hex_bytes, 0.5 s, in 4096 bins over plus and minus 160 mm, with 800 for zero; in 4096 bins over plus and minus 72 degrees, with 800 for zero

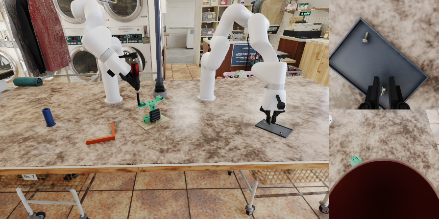R -156 272 852, 66 75 -2, -4 0 -100, 29. L 530 482 824, -4 96 -27, -98 0 17, 14. Camera 525, -1 45 89, 100 3 0

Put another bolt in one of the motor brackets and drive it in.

7FF8007FF800800800FFF7D180A882800800800D8A
